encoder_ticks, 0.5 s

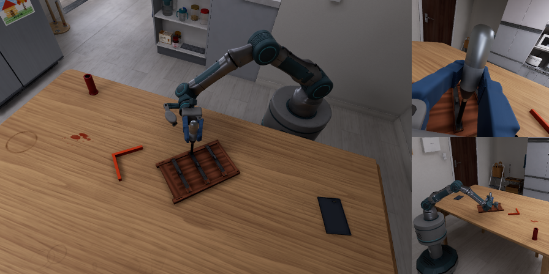R joints 60 53 78 92 84 49, 586 -475 164, 92 40 -3, 40 -92 0, 29. Torso joints 11. Base. Camera 1109 -304 887, -60 -12 -79, -31 95 9
2734,2651,2933,3099,3004,2606,29,11,0,0,2048

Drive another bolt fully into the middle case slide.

2734,2650,2933,3096,3002,2608,0,11,0,0,2048
